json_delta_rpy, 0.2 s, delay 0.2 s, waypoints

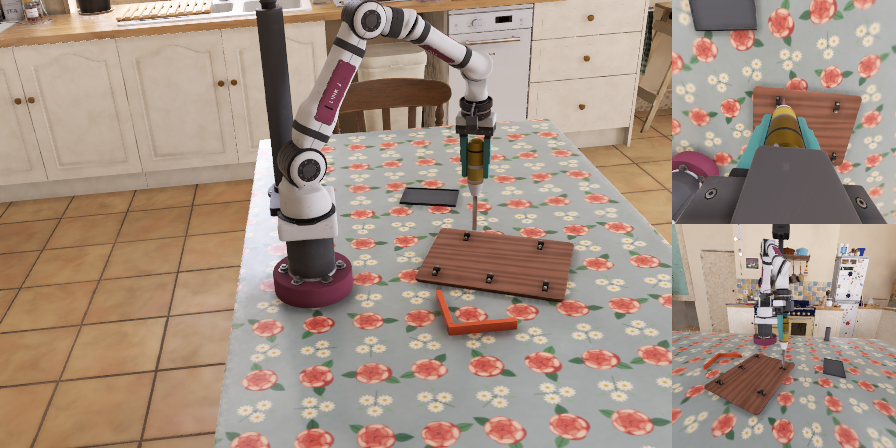R 380 146 178, 3 6 -100, 92 -40 0, 36. Camera 45 -1306 819, 1 89 -46, 100 -4 -7

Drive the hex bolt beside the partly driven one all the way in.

{"arm": {"position": {"x": -24.8, "y": 15.7, "z": -3.9}, "rotation": {"roll": -4.1, "pitch": -5.4, "yaw": 0.1}, "grip": 0.33}}
